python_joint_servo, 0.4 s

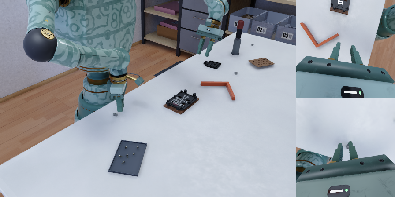R joints 83 40 -117 121 -143 79 31, 333 -165 802, 0 0 -100, 59 -80 0, 19. L joints 65 73 -75 108 -103 76 -83, 412 302 901, 0 -42 -91, -100 1 0, 32. Torso joints 334. Base. Camera 1016 -773 1446, -55 62 -55, 75 66 0
right.servo_j([1.443, 0.702, -2.037, 2.117, -2.491, 1.379, 0.545])
right.gripper.move(0.019)
left.servo_j([1.135, 1.270, -1.312, 1.892, -1.796, 1.330, -1.449])
left.gripper.move(0.032)
torso.move(0.334)
base.move(0.000, 0.000, 0.000)

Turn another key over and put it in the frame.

right.servo_j([1.330, 0.774, -1.968, 2.137, -2.584, 1.424, 0.880])
